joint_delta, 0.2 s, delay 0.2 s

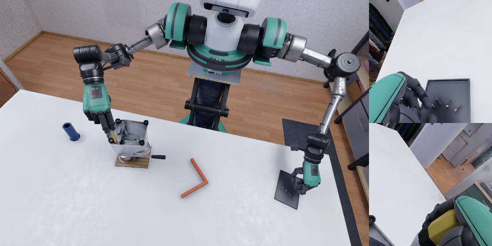R joints 60 51 -19 95 71 -82 -10, 590 -303 310, 17 5 -98, 85 50 17, 26, tips 11 24 124, 24 65 125, 7 66 125, -10 44 56, -22 42 51. L joints 85 83 -103 99 57 -31 58, 517 431 34, 6 -18 -98, -95 -31 0, 2, tips 18 -35 106, 18 -60 108, 6 -43 74, -10 -40 66, -21 -39 60. Torso joints 230. Base. Camera 925 -1 851, -60 -9 -80, -22 97 5

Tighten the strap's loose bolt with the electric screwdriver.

R497501497500494501503485t510528491i498486495m499486494r500500500l500500500 L500499500499501500499500t500499500i500500500m499500500r500500500l500500499 B500500500
